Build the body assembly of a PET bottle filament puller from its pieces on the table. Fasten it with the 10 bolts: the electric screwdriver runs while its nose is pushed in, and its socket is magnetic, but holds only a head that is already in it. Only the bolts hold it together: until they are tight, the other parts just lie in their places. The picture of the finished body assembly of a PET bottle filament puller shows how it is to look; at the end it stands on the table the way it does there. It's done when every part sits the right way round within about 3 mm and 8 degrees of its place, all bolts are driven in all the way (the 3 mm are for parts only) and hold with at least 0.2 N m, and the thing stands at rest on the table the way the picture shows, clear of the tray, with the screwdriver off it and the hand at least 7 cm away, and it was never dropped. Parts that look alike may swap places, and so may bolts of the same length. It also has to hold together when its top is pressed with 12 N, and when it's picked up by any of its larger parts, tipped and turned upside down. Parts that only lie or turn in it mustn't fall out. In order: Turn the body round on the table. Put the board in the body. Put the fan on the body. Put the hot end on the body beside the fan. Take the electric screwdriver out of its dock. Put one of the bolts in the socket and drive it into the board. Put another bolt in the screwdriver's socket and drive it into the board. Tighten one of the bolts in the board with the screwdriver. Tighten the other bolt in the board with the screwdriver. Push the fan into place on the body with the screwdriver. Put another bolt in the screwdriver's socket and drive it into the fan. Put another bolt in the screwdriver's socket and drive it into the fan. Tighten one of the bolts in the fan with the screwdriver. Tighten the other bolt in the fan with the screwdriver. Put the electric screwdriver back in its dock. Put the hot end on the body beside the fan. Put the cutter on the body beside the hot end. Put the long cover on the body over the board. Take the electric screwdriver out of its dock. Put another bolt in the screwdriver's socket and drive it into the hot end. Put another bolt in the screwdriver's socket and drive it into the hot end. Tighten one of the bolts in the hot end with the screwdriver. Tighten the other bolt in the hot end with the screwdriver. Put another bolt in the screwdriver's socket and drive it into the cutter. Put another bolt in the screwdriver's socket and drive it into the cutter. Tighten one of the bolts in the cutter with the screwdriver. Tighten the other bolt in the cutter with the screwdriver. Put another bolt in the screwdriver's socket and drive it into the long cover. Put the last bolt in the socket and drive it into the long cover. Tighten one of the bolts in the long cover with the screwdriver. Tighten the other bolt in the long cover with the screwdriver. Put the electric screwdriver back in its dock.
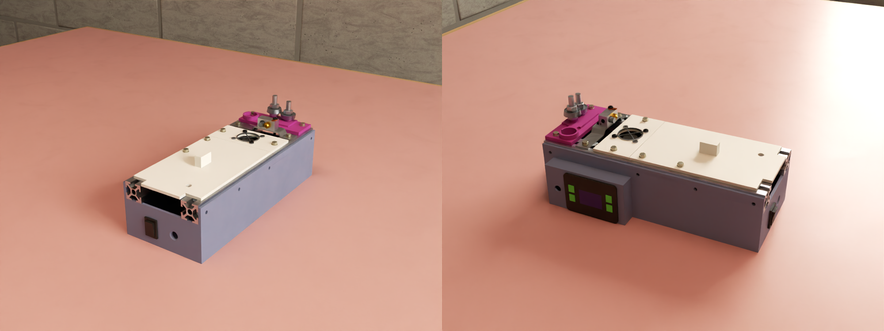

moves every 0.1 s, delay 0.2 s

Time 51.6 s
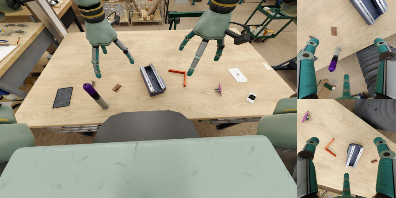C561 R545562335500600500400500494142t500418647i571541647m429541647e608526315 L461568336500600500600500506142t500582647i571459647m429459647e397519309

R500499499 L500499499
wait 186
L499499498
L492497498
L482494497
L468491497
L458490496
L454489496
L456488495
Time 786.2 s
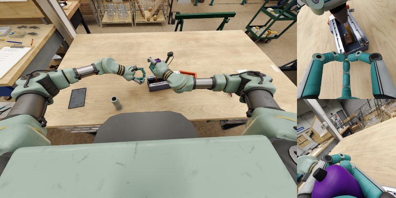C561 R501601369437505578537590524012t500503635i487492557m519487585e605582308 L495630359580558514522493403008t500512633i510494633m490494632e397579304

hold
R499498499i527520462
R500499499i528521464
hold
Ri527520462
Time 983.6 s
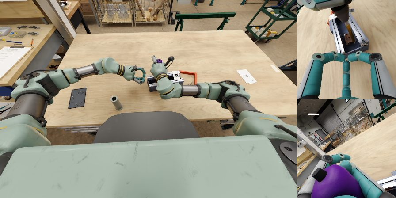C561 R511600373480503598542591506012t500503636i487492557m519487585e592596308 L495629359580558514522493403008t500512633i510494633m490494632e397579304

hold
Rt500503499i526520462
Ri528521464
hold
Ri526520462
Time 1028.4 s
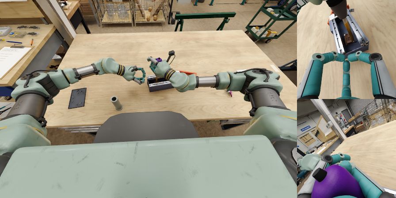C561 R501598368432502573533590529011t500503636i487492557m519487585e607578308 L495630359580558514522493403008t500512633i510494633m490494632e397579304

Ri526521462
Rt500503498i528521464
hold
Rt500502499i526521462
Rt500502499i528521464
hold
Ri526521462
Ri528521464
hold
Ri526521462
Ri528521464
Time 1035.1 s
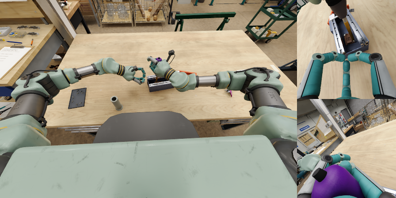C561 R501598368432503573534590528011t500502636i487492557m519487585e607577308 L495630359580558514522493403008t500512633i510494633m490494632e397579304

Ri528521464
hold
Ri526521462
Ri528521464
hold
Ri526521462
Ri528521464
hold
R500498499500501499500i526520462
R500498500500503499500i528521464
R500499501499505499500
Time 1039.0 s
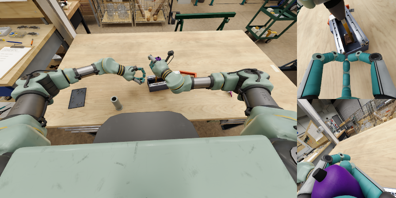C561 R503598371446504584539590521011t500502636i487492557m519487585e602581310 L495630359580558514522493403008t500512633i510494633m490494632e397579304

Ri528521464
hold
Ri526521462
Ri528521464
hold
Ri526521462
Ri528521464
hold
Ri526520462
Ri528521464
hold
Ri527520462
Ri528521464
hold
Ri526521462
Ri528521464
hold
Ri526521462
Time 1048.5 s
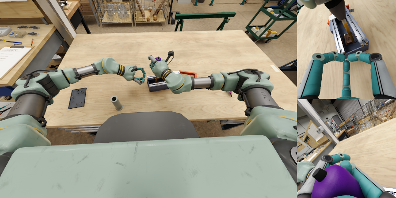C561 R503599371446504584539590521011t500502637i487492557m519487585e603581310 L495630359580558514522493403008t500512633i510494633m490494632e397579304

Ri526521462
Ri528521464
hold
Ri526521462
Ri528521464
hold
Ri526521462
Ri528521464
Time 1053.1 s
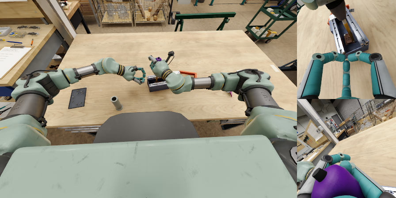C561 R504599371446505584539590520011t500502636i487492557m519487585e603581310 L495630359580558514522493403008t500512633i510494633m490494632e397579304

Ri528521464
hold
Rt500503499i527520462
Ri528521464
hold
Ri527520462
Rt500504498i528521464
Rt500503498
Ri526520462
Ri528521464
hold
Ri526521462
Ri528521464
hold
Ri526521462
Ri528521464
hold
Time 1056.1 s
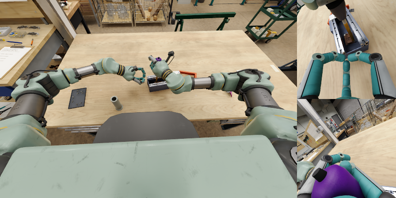C561 R504599371446505584539590520011t500502636i487492557m519487585e603581310 L495630359580558514522493403008t500512633i510494633m490494632e397579304

Ri528521464
hold
Ri527521462
Ri528521464
Rt500503499
Ri527520462
Ri528521464
hold
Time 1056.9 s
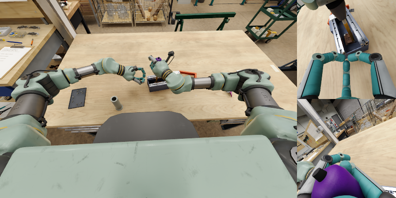C561 R504599371446505584539590520011t500502637i487492557m519487585e603581310 L495630359580558514522493403008t500512633i510494633m490494632e397579304

Ri527520462
Ri528521464
Rt500504498
Rt500503498i526521462
Ri528521464
hold
Ri526521462
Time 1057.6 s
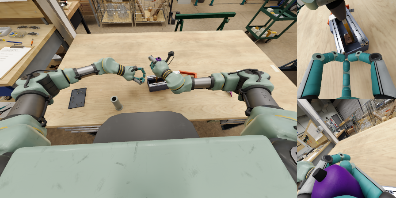C561 R504599371446505584539590520011t500503637i487492557m519487585e603581310 L495630359580558514522493403008t500512633i510494633m490494632e397579304

Ri528521464
hold
Ri526521462
Ri528521464
hold
Ri526521462
R500498499i528521464
R500497498
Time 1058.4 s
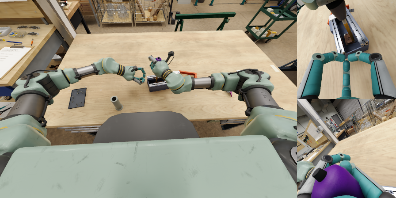C561 R504599371446505584539590520011t500503636i487492557m519487585e603581310 L495630359580558514522493403008t500512633i510494633m490494632e397579304

Ri526521462
Rt500502499i528521464
R499496499
Ri527521462
R498497499i528521464
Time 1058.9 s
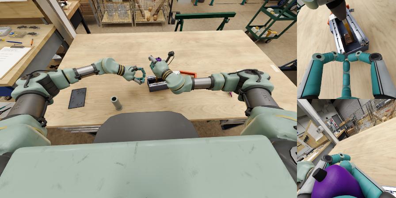C561 R504599371446504584539590520011t500502636i487492557m519487585e603581309 L495630359580558514522493403008t500512633i510494633m490494632e397579304

R499499499
Ri526521462
R500500499i528521464
hold
R500500499i527521462
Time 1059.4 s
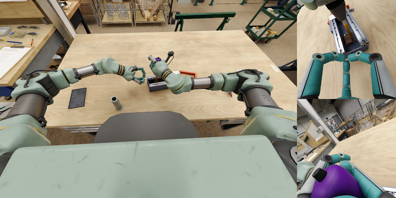C561 R503599371446504584539590521011t500502636i487492557m519487585e603581310 L495630359580558514522493403008t500512633i510494633m490494632e397579304

Ri528521464
hold
Ri526521462
Ri528521464
Rt500503499
Ri527520462
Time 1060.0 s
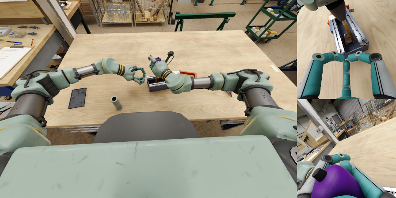C561 R503599371446505584539590520011t500502636i487492557m519487585e603581310 L495630359580558514522493403008t500512633i510494633m490494632e397579304

Ri528521464
hold
Ri527520462
Ri528521464
Rt500504498
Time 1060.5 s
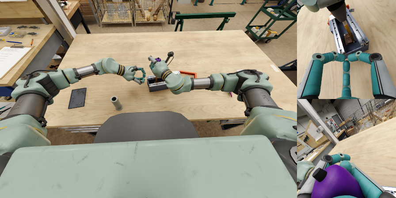C561 R503600371446504584539590520011t500502637i487492557m519487585e602581309 L495630359580558514522493403008t500512633i510494633m490494632e397579304

Rt500503498i526521462
Ri528521464
Rt500502499
Ri526521462
Ri528521464
hold
Ri526521462
Ri528521464
hold
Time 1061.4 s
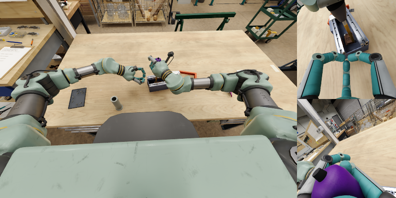C561 R503599371446504584539590521011t500502637i487492557m519487585e602581310 L495630359580558514522493403008t500512633i510494633m490494632e397579304

Ri526521462
Ri528521464
hold
Rt500503498i526521462
Rt500502499i528521464
hold
Ri526521462
Ri528521464
Rt500503499
Ri526521462
Ri528521464
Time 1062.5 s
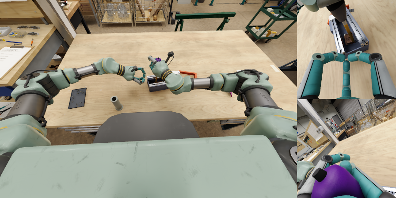C561 R503599371446504584539590521011t500502637i487492557m519487585e602581310 L495630359580558514522493403008t500512633i510494633m490494632e397579304

Rt500504498
Rt500503498i526521462
Ri528521464
hold
Ri526521462
Ri528521464
hold
Ri526521462
Ri528521464
hold
Ri526521462
Ri528521464
hold
Ri526521462
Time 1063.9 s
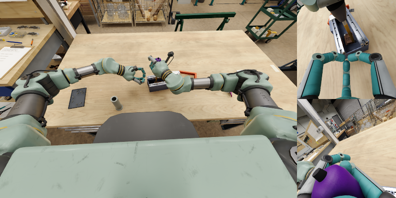C561 R503599371446504584539590521011t500502636i487492557m519487585e602581310 L495630359580558514522493403008t500512633i510494633m490494632e397579304

Ri528521464
hold
Ri526521462
Ri528521464
hold
Ri526521462
Ri528521464
hold
Ri526521462
Ri528521464
hold
Rt500502499i526521462
Ri528521464
hold
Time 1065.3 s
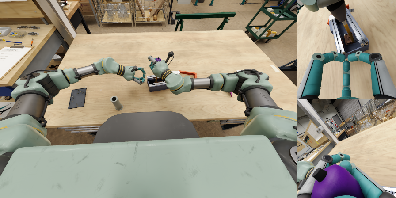C561 R503599371446504584539590521011t500502636i487492557m519487585e602581310 L495630359580558514522493403008t500512633i510494633m490494632e397579304

Ri526521462
Ri528521464
hold
Ri526521462
Ri528521464
hold
Ri526521462
R501498498i528521464
hold
Ri526521462
Ri528521464
Rt500503499
Ri526521462
Ri528521464
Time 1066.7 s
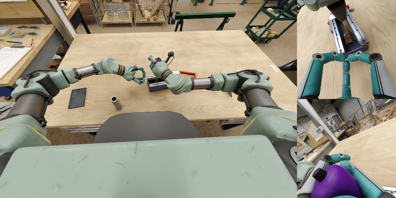C561 R503599371446504584539590521011t500502637i487492557m519487585e603581309 L495630359580558514522493403008t500512633i510494633m490494632e397579304

hold
Ri526521462
Ri528521464
Rt500504498
Rt500503498i526521462
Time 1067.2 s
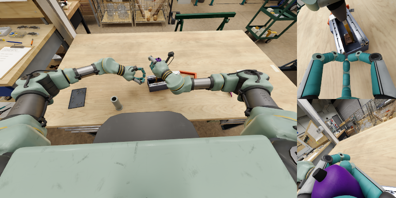C561 R503599371446504584539590521011t500503636i487492557m519487585e603581309 L495630359580558514522493403008t500512633i510494633m490494632e397579304

Ri528521464
hold
Ri526521462
Ri528521464
hold
Ri526521462
Ri528521464
hold
Ri526521462
Rt500502499i528521464
hold
Ri526521462
Ri528521464
hold
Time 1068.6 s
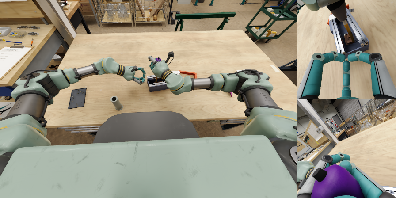C561 R503599371446504584539590521011t500502637i487492557m519487585e603581309 L495630359580558514522493403008t500512633i510494633m490494632e397579304

Ri526521462
Ri528521464
hold
Ri526521462
Ri528521464
hold
Ri526521462
Ri528521464
hold
Ri526521462
Ri528521464
hold
Rt500503499i526521462
Ri528521464
hold
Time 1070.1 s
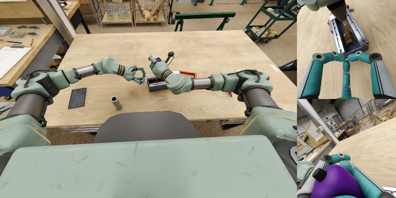C561 R503599371446504584539590521011t500502637i487492557m519487585e603581309 L495630359580558514522493403008t500512633i510494633m490494632e397579304

Rt500504498i526521462
Rt500503498i528521464
hold
Ri526521462
Ri528521464
hold
Ri526521462
Ri528521464
hold
Ri526521462
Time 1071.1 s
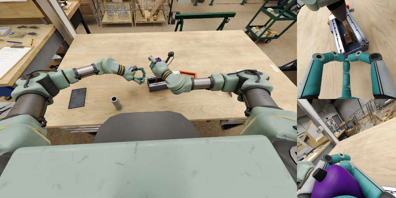C561 R503599371446504584539590521011t500503636i487492557m519487585e603581309 L495630359580558514522493403008t500512633i510494633m490494632e397579304

Ri528521464
hold
Ri526521462
Rt500502499i528521464
hold
Ri526521462
Ri528521464
hold
Ri526521462
Ri528521464
hold
Ri526521462
Ri528521464
hold
R501497498i526521462
Ri528521464
hold
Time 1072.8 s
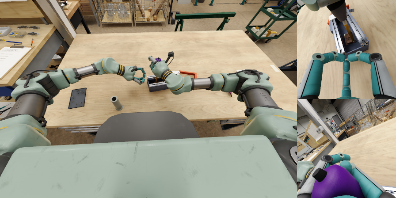C561 R503599371446504584539590521011t500502636i487492557m519487585e603581309 L495630359580558514522493403008t500512633i510494633m490494632e397579304

Ri526521462
Ri528521464
hold
Ri526521462
Ri528521464
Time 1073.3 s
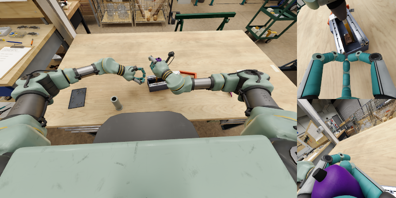C561 R504599370446504584539590521011t500502636i487492557m519487585e603581309 L495630359580558514522493403008t500512633i510494633m490494632e397579304

Rt500503499
Ri526521462
Ri528521464
hold
Ri526521462
Rt500504498i528521464
Rt500503498
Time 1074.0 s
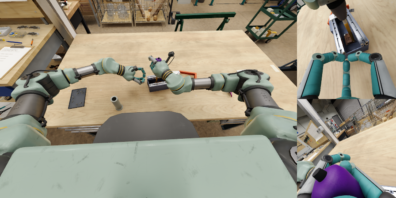C561 R504599370446504584539590521011t500502637i487492557m519487585e603581309 L495630359580558514522493403008t500512633i510494633m490494632e397579304

Ri526521462
Rt500502499i528521464
hold
Ri526521462
Ri528521464
Rt500503498
Ri526521462
Ri528521464
Rt500502499
R500498498i526521462
Ri528521464
R501499497
Ri526521462
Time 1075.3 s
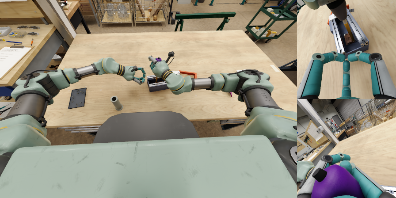C561 R504599370446504584539590521011t500502636i487492557m519487585e603581309 L495630359580558514522493403008t500512633i510494633m490494632e397579304

Ri528521464
hold
R500498498i526521462
Ri528521464
Rt500503499
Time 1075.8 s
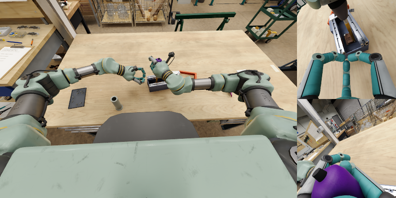C561 R504599370446504584539590521011t500502636i487492557m519487585e603581309 L495630359580558514522493403008t500512633i510494633m490494632e397579304

Ri526521462
Ri528521464
hold
Ri526521462
Rt500504498i528521464
Rt500503498
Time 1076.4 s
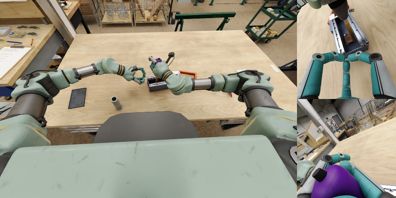C561 R504599370446504584539590521011t500502637i487492557m519487585e603582309 L495630359580558514522493403008t500512633i510494633m490494632e397579304

Ri526521462
Rt500502499i528521464
hold
Ri526521462
Ri528521464
Rt500503498
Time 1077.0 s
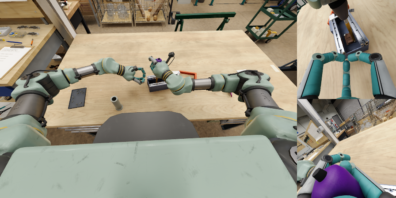C561 R504599370446504584539590521011t500502637i487492557m519487585e603581309 L495630359580558514522493403008t500512633i510494633m490494632e397579304

Ri526521462
Rt500503499i528521464
hold
Ri526521462
Rt500503498i528521464
Rt500503498
Ri526521462
Rt500502499i528521464
hold
Ri526521462
Ri528521464
hold
Ri526521462
Ri528521464
hold
Ri526521462
Ri528521464
hold
Ri526521462
Ri528521464
hold
Ri526521462
Ri528521464
hold
Ri526521462
Ri528521464
hold
Ri526521462
Rt500503499i528521464
hold
Ri526521462
Ri528521464
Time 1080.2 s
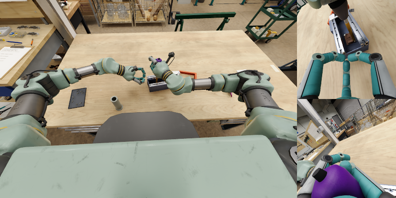C561 R504599370446504584539590521011t500503636i487492557m519487585e603581309 L495630359580558514522493403008t500512633i510494633m490494632e397579304

Rt500503498
Rt500504497i526521462
Rt500503498i528521464
Rt500503498
Rt500502499i526521462
Ri528521464
hold
Ri526521462
Ri528521464
hold
Ri526521462
Ri528521464
hold
Ri526521462
Ri528521464
hold
Rt500503499i526521462
R501498499i528521464
hold
R502498498i526521462
Ri528521464
R501498497
Ri526521462
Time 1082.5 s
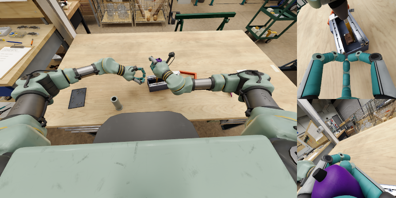C561 R504599370446504584539590521011t500502637i487492557m519487585e604581309 L495630359580558514522493403008t500512633i510494633m490494632e397579304

R501498498t500503498i528521464
hold
R501497498i526521462
Rt500502499i528521464
hold
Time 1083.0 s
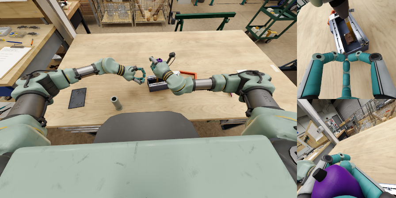C561 R505599369446504584539590521011t500503636i487492557m519487585e604581308 L495630359580558514522493403008t500512633i510494633m490494632e397579304

Ri526521462
Ri528521464
hold
Ri526521462
Ri528521464
hold
Ri526521462
Ri528521464
hold
Ri526521462
Ri528521464
Rt500503499
Ri526521462
Ri528521464
Rt500504498
Rt500503498i526521462
Ri528521464
hold
Ri526521462
Ri528521464
hold
Ri526521462
Ri528521464
hold
Ri526521462
Ri528521464
hold
Rt500502499i526521462
Ri528521464
hold
Ri526521462
Ri528521464
hold
Ri526521462
Ri528521464
hold
Ri526521462
Ri528521464
hold
Ri526521462
Ri528521464
hold
Ri526521462
Ri528521464
hold
Ri526521462
Ri528521464
Rt500503499
Ri526521462
Ri528521464
hold
Ri526521462
Rt500504498i528521464
Rt500503498
Ri526521462
Rt500502499i528521464
hold
Ri526521462
Ri528521464
Rt500503498
Ri526521462
Ri528521464
Rt500502499
Ri526521462
Ri528521464
hold
Ri526521462
Ri528521464
hold
Ri526521462
Ri528521464
Rt500503499
Ri526521462
Ri528521464
hold
Ri526521462
Rt500504498i528521464
Rt500503498
R499499499i526521462
Rt500502499i528521464
hold
R500499499i526521462
Ri528521464
